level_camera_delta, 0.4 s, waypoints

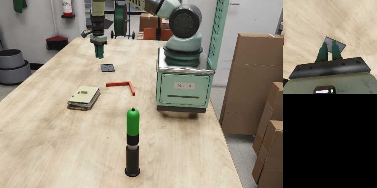R -231 466 1321, 0 100 -1, -74 1 67, 18. Camera 563, 1 47 88, 100 -3 0

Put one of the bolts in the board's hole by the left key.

R514512575501540500500
